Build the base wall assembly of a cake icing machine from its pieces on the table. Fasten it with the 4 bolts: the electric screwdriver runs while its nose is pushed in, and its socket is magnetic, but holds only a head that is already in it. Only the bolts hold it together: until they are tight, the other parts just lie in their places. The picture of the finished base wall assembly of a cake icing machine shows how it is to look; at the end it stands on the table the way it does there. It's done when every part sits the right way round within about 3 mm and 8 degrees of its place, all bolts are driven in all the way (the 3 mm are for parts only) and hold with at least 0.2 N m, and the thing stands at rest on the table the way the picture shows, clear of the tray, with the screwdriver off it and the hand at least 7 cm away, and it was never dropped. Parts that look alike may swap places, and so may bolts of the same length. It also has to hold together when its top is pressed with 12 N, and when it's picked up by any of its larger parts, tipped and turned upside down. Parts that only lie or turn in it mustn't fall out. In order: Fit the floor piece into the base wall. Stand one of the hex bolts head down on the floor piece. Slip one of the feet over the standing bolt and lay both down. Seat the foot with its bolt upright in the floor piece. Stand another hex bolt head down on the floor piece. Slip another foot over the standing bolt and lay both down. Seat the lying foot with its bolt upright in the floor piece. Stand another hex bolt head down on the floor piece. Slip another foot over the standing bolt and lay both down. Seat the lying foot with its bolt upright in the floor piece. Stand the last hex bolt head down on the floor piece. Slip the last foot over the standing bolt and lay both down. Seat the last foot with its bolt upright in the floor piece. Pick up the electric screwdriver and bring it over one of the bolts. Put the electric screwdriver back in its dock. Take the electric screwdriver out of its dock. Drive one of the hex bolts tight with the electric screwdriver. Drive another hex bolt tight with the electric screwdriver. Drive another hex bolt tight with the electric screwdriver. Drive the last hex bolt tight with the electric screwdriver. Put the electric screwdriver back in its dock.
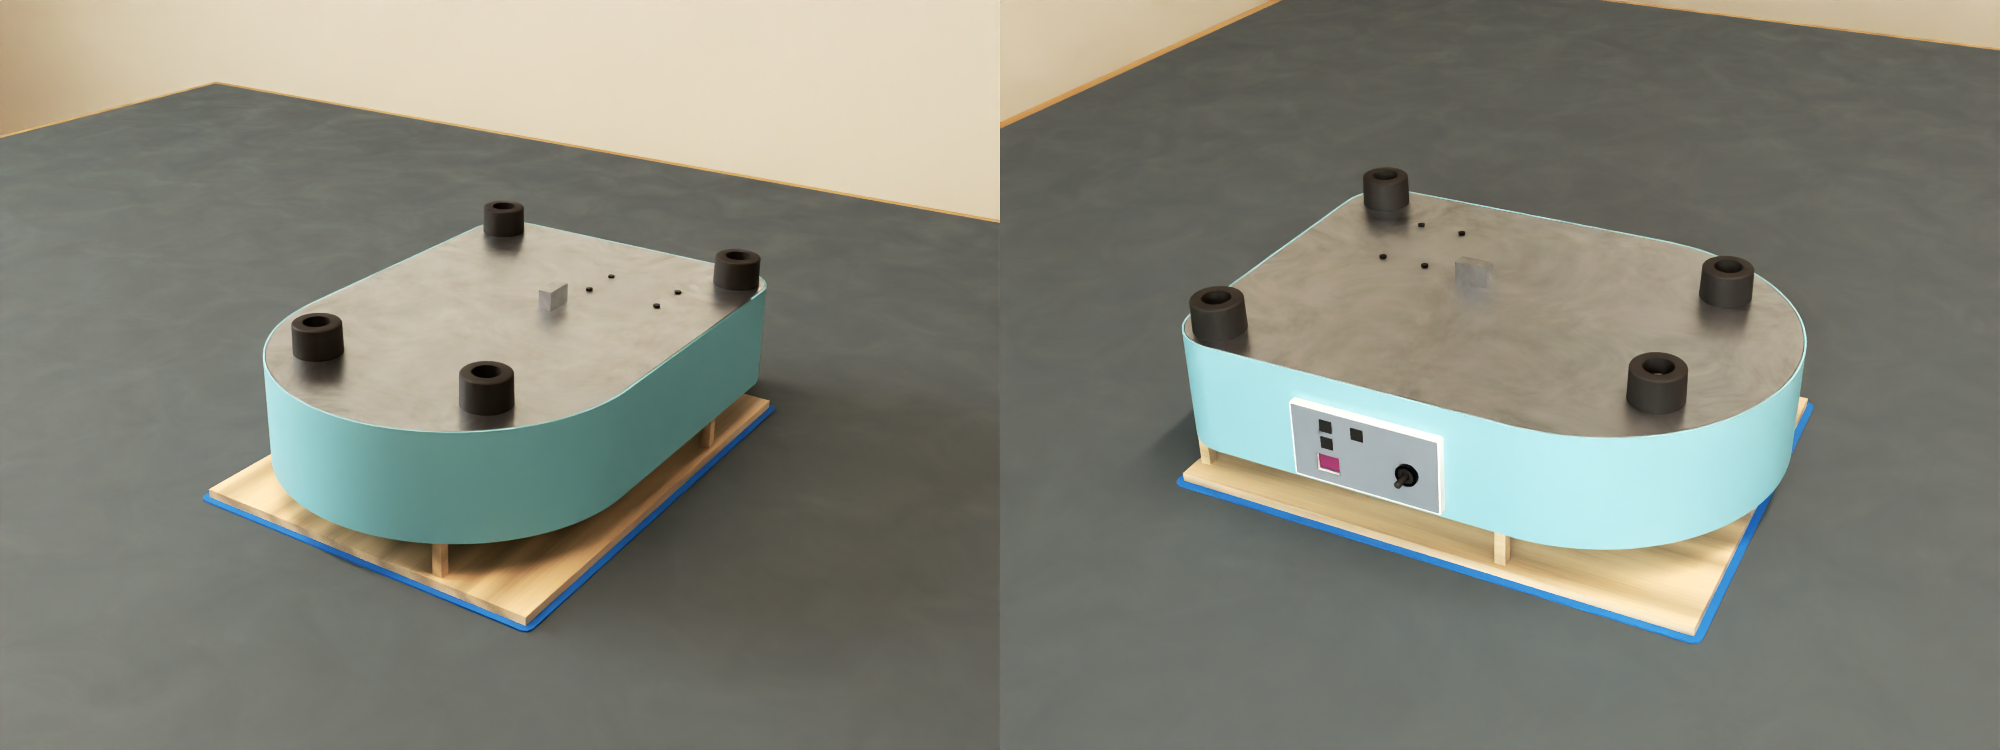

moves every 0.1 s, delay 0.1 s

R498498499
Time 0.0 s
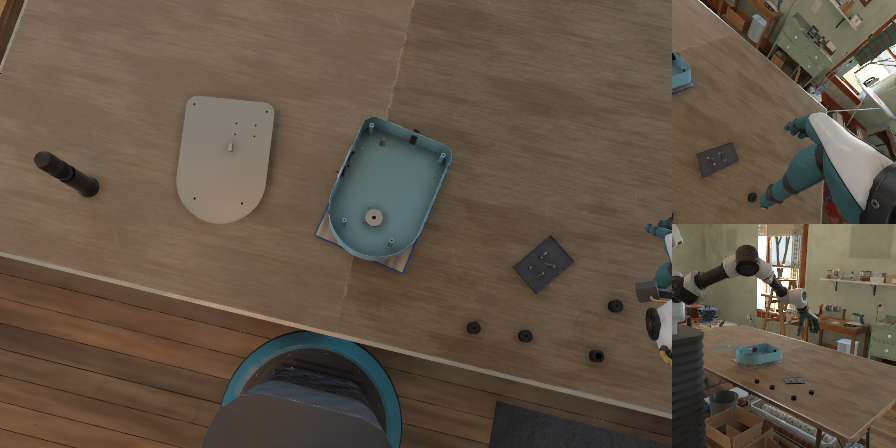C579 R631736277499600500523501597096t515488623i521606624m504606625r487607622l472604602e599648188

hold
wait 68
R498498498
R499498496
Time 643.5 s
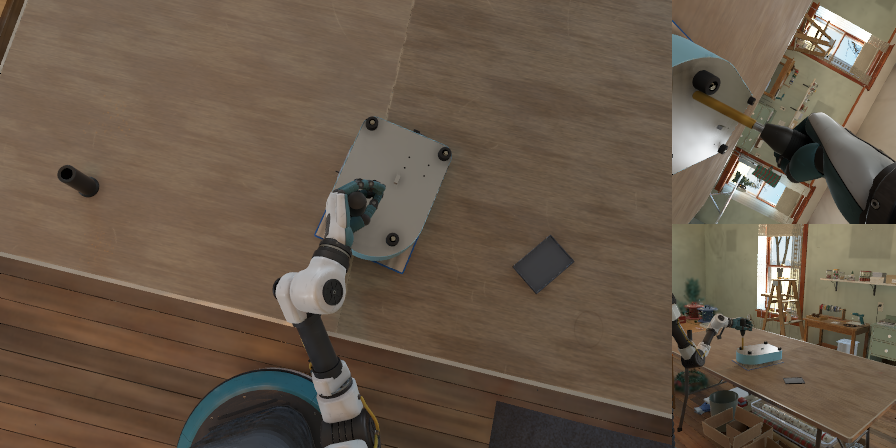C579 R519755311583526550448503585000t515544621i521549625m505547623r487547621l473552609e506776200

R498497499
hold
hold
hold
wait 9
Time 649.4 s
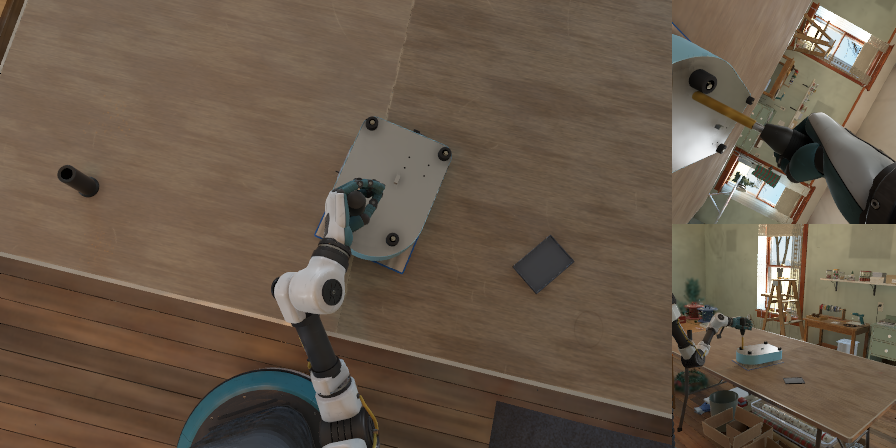C579 R519754311583526550448504585000t515543621i521549624m505547623r487547621l473552609e506776200

hold
R499496499
hold
hold
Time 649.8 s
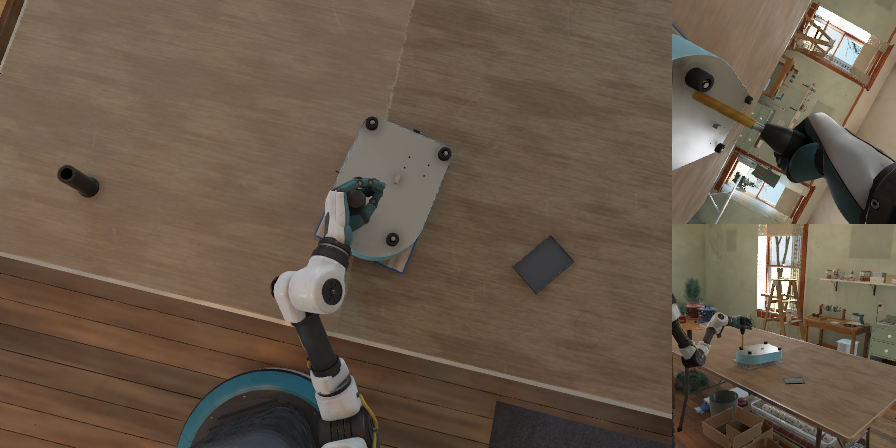C579 R519753311583526550448503585000t515544621i521549625m505547623r487547621l473552609e506776201

hold
Rl499500500
hold
hold
Rl501499500
hold
hold
hold
hold
hold
hold
hold
hold
hold
hold
hold
hold
hold
hold
hold
hold
hold
hold
Rt510517493
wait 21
R498497499
R497497499
R497497498
R497498498
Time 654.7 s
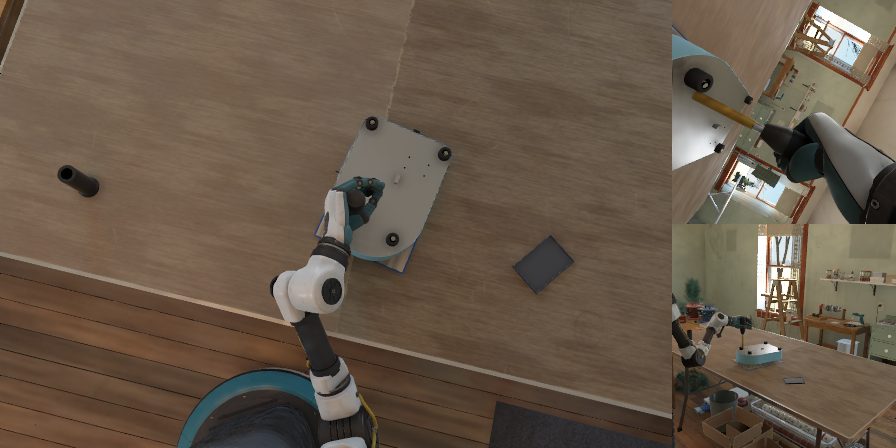C579 R519753311583526550448504585000t515543621i521549624m505547623r487547621l472552609e505776201

hold
hold
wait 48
R498497499
R497497500
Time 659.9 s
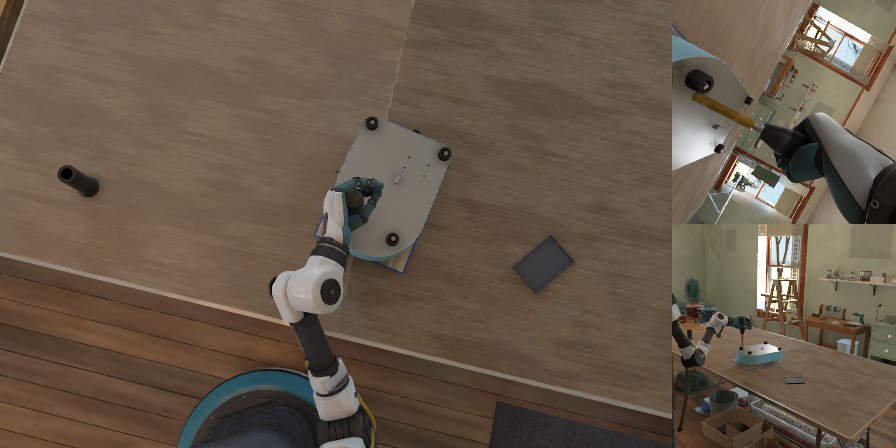C579 R518753311583526550448504585000t515543621i521549624m505547623r487547621l472552609e505776201

hold
hold
R498498499
Rl501499500
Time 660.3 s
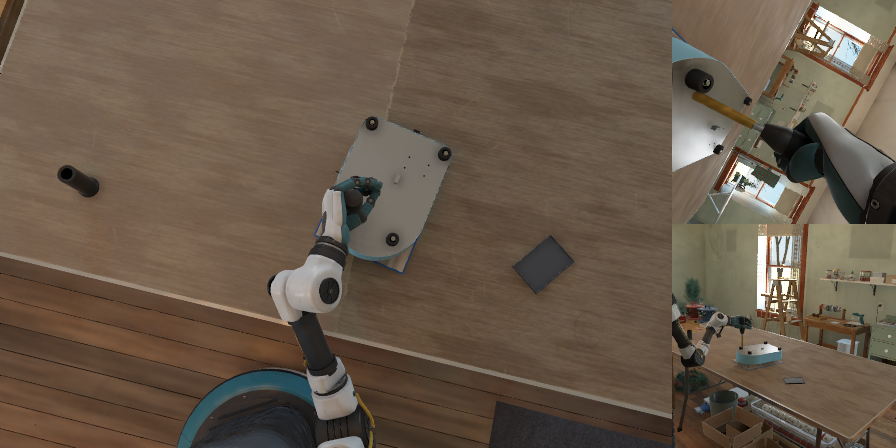C579 R518752312583526550448504585000t515544621i521549624m505547623r487547621l472552609e504776201

R499498499
hold
Rl500498499
hold
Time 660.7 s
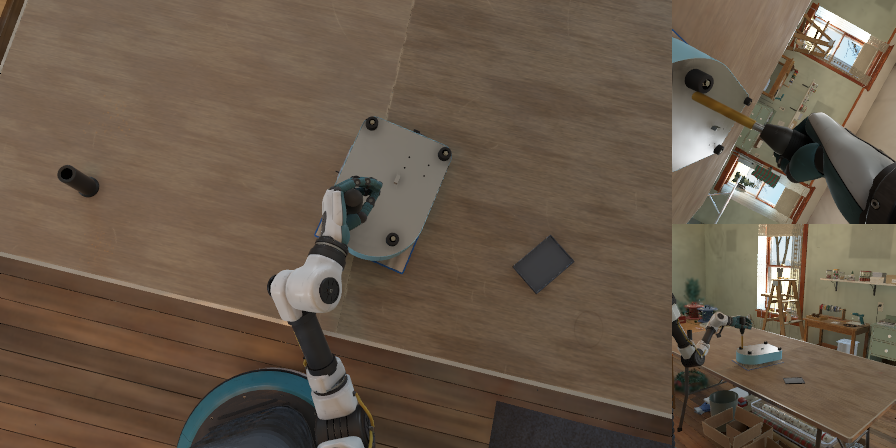C579 R518753312583526550448504585000t515543621i521549624m505547623r487547621l473552610e504776201

hold
Rl501500500
hold
hold
Rl499500500
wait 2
Rl501499500
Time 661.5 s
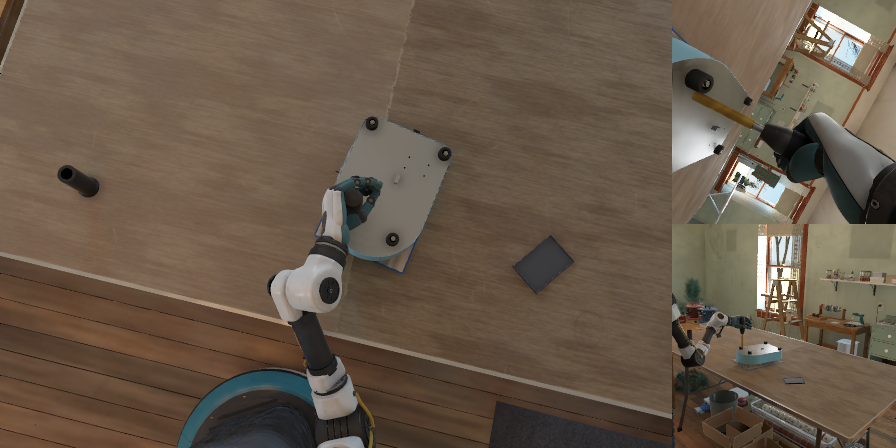C579 R518753312583526550448504585000t515543621i521549624m505547623r487547621l472552609e504776201

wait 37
R500498498
R501498497
R503498497
R503496498
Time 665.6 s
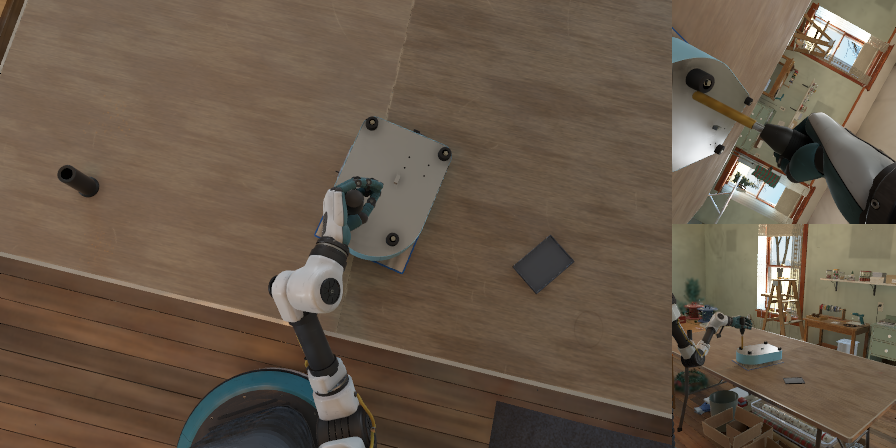C579 R518753311583526550448504585000t515544621i521549624m505547623r487547621l472552609e504776201

R502495498
R501492498
R500490498
R497488499
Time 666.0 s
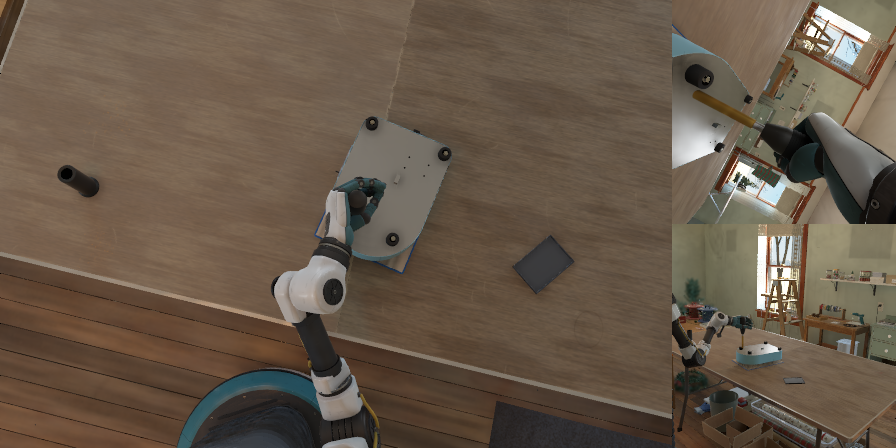C579 R519752311583526550448503585000t515544621i521549625m505547623r487547621l472552609e506775201

R492490501
R489492502
R488493503
R490495503
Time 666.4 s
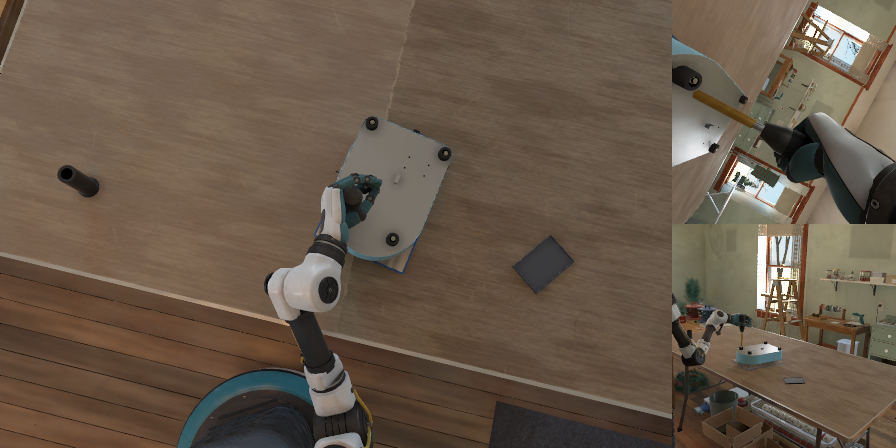C579 R516749312583526550448503585000t515544621i521549625m505547623r487547621l472552609e503775203

R494496501
hold
hold
hold
hold
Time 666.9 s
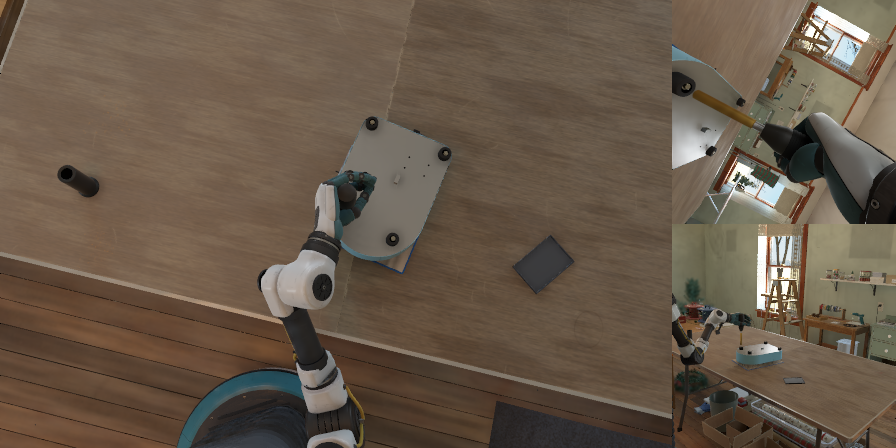C579 R515748313583526550448503585000t515544621i521549625m505547623r487547621l472552609e499775205

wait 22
Rl501499499
hold
Rl501499500
Rl500501500
hold
hold
hold
hold
hold
hold
hold
hold
hold
hold
hold
hold
hold
hold
hold
hold
hold
Rl500501500
hold
hold
hold
hold
hold
hold
hold
hold
hold
R499499499
R499503500
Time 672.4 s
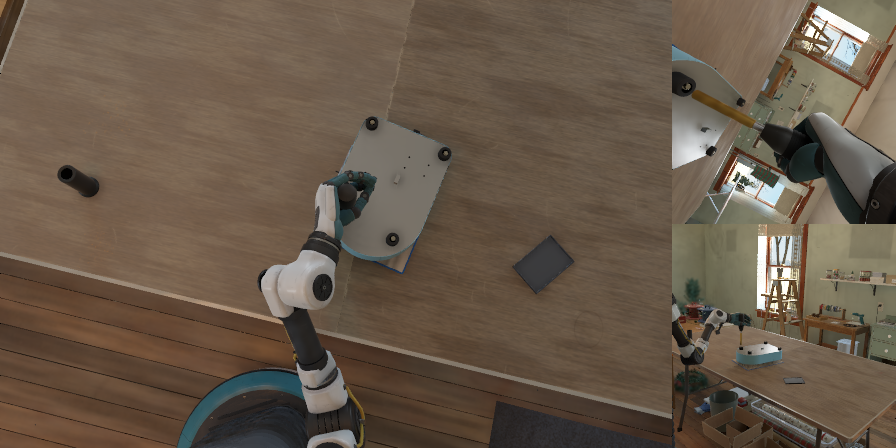C579 R515748313583526550448503585000t515544621i521549625m505547623r487547621l473553609e499775205

R498507500
R498506499t511517493
R498503499
R499500499
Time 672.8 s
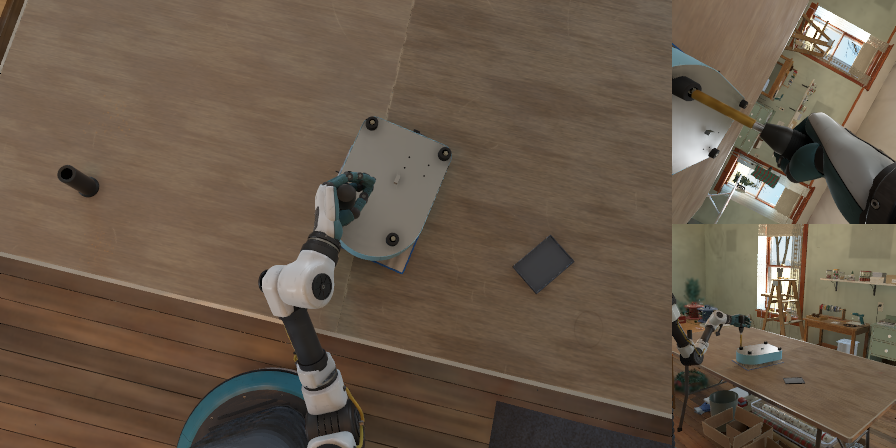C579 R514751313583526550448503585000t515544621i521549625m505547623r487547621l473553609e499776204

R499500499
R497499499
R496499498
R497499496l499500500
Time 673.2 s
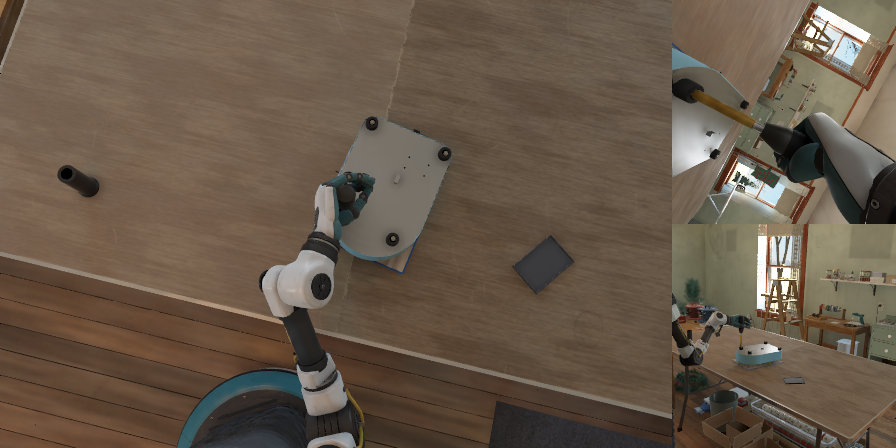C579 R514752313583526550448503585000t515544621i521549625m505547623r487547621l473553609e499776203

R500499495
R502499495
R503499497l501500500
R503499499l501499500
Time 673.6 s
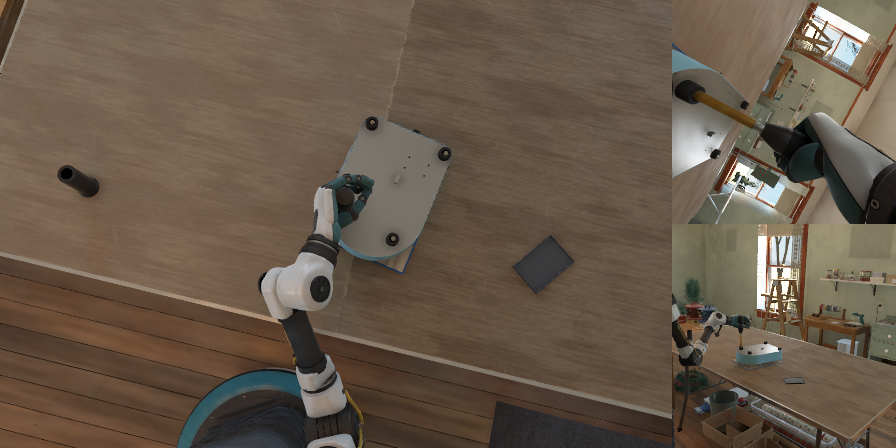C579 R514752312583526550448503585000t515544621i521549625m505547623r487547621l472553609e499776202

R503500501
R502500502
R500500502
R497499502500500500500
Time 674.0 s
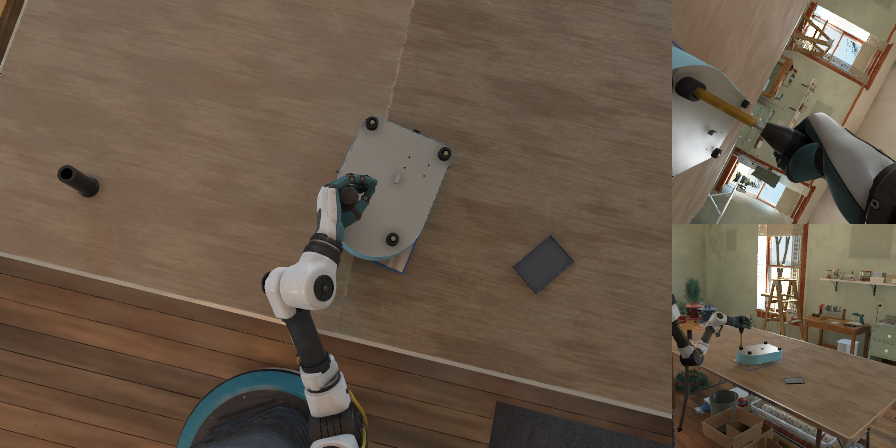C579 R515752313583527550448503585000t515544621i521549625m505547623r487547621l472552609e501776203

R496499501
R496499499
R497499497
R498499496l500499500
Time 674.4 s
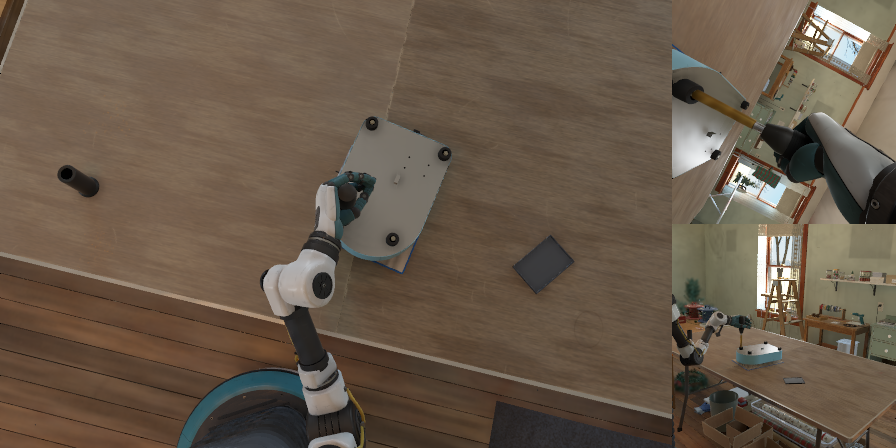C579 R515752314583527550448503585000t515544621i521549625m505547623r487547621l473552609e499776203

R500499497
hold
R500499499
hold
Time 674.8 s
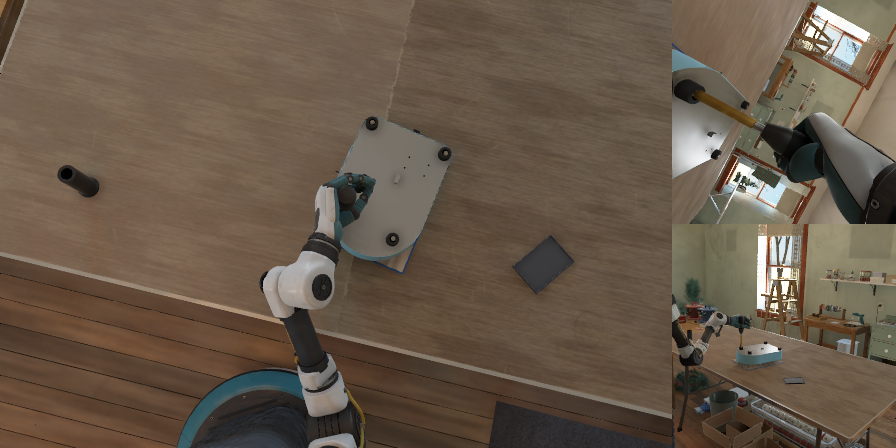C579 R514752313583527550448503585000t515544621i521549625m505547623r487547621l472552609e500776203

hold
hold
hold
hold
hold
Rl501499500
hold
hold
Rl500499500
hold
hold
hold
hold
hold
hold
hold
hold
Rl501499500
hold
hold
Rl501498499
Rt510518493
hold
Rl499500500
Rm500496498
Rt511518492
Rl501499500
Rl502499500
hold
hold
hold
hold
hold
hold
Rt510517493
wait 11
R500498499
hold
R499498498
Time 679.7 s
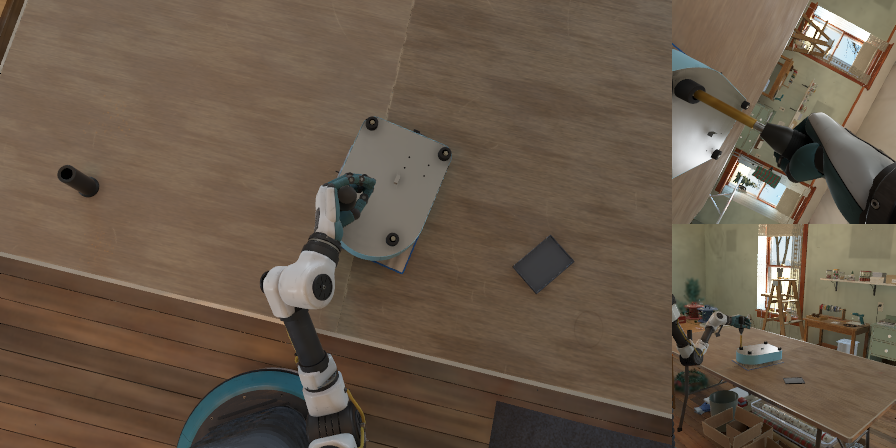C579 R515752313583527550448503585000t515544622i521549625m505547623r487547621l473550609e500776203

R499498497
hold
R501498497
R502498497l500499500
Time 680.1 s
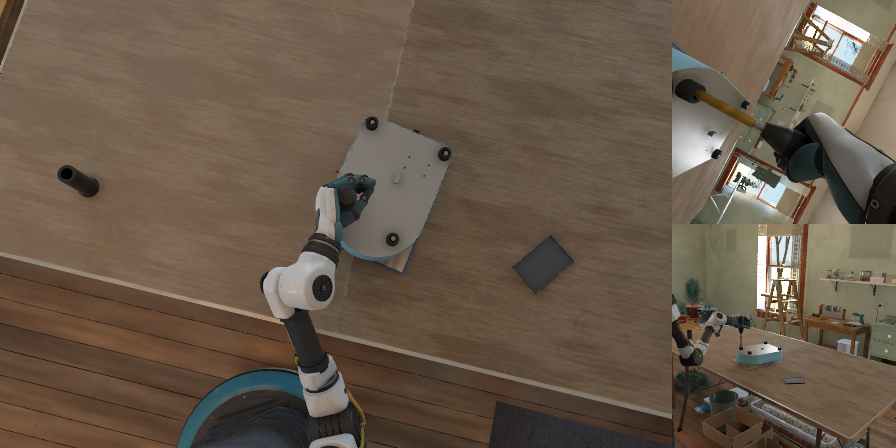C579 R515752313583527550448503585000t515544622i521549625m505547623r487547621l473550609e500776203

R502498497
R502498498t510518492m500496498
Rl501499499
Ri498476487
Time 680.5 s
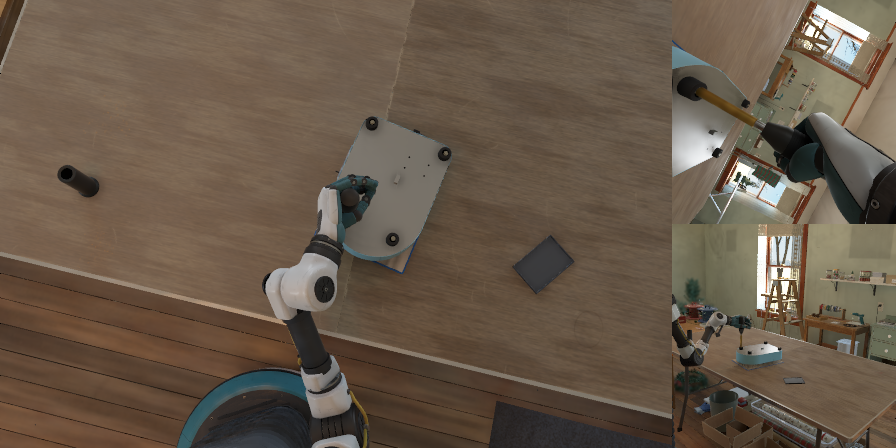C579 R516752312583527550448502585000t515544622i521549625m504546623r487547621l472549609e501776202

hold
hold
Rl500501500
hold
hold
hold
Rt510517493
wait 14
Rl500501501
hold
hold
Rt509517493l500499500
hold
Rl501498499
hold
hold
hold
Rl500501501
hold
hold
Rl500499499
Rl500498499
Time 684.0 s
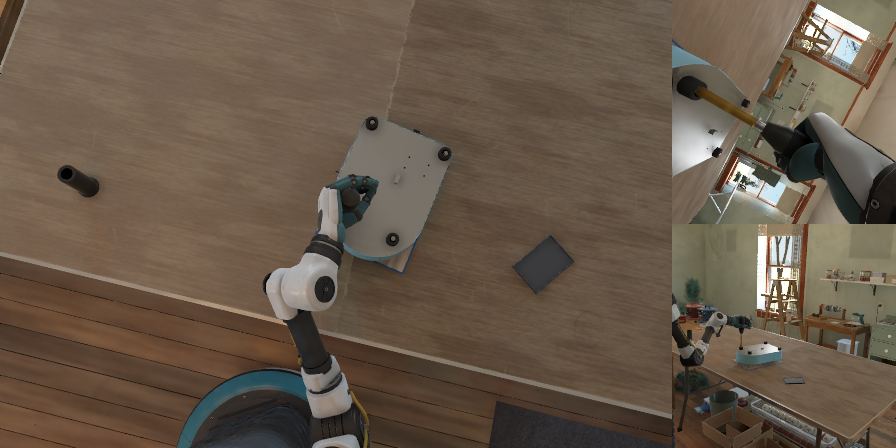C579 R516752312583527550448502585000t515544622i520550625m504546623r487547621l472550609e501776202

hold
hold
Rl501500500
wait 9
R499498499
hold
R499498500
R499498500
R498498500
hold
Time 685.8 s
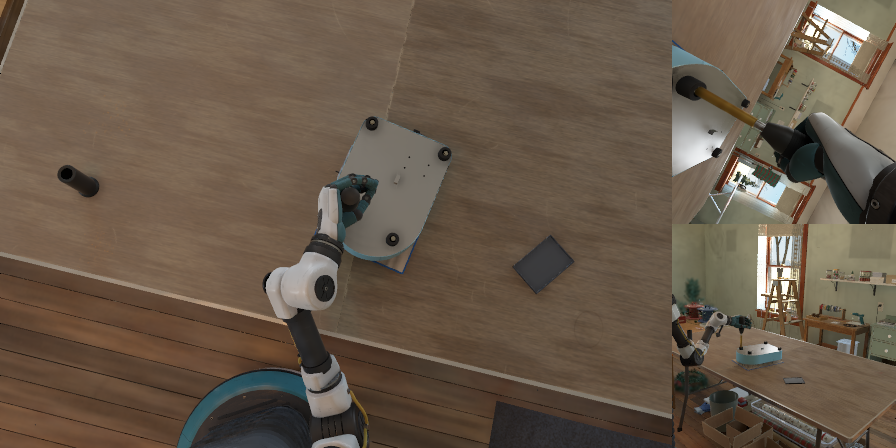C579 R516752313583527549448502585000t515544622i520550625m504546623r487547621l472549609e501776202

hold
Rt509517493i498476486
R499497499
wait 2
Rl499500500
hold
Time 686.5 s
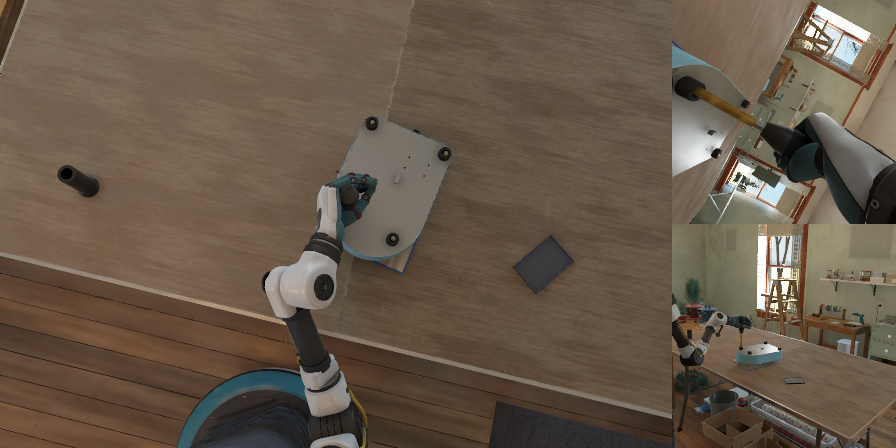C579 R515752313583527550448503585000t515543622i521549624m504546623r487547621l472549609e501776203

hold
Rl501499500
hold
hold
hold
hold
Rl501499500
hold
hold
hold
hold
hold
Rl502498499
hold
hold
Rl501500500
Rt509518493
hold
Rl500499500
hold
hold
Rl501498499
hold
hold
hold
Rt509519492l501500500
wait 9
Rl500499500
hold
hold
Rt510518492
hold
Rl502499499
hold
hold
hold
Rl499500500
hold
R500497498
Rl501500500
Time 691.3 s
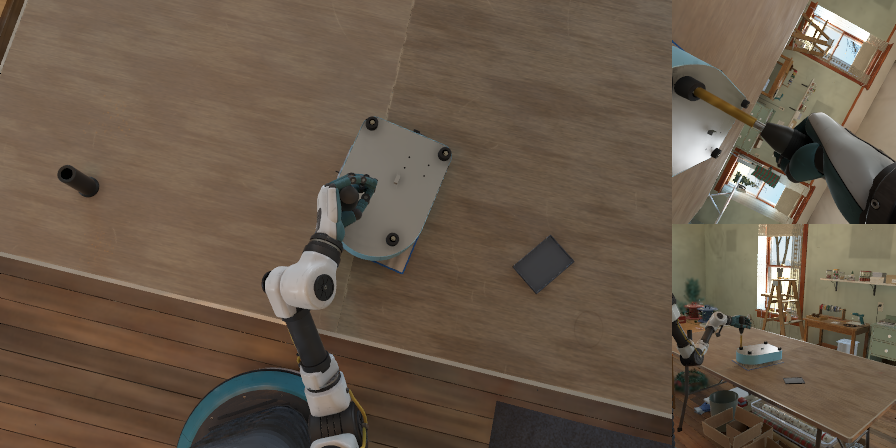C579 R515752313583526550448503585000t515543622i521549624m504546623r487547621l472549609e501776203

R500497497
hold
R500498498
R500498498
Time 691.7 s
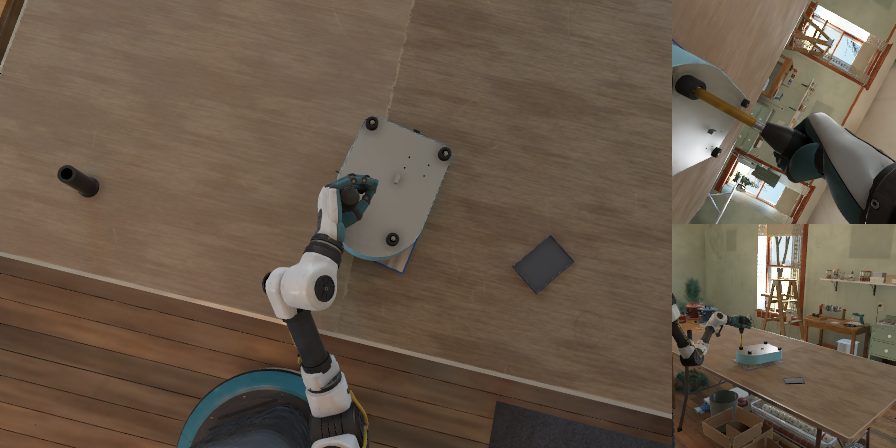C579 R516752312583526550448503585000t515544622i521549624m504546623r487547621l473549609e501776202

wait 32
Rl500499500
hold
hold
hold
hold
hold
hold
hold
Rl501499499
hold
Rl501499500
hold
hold
hold
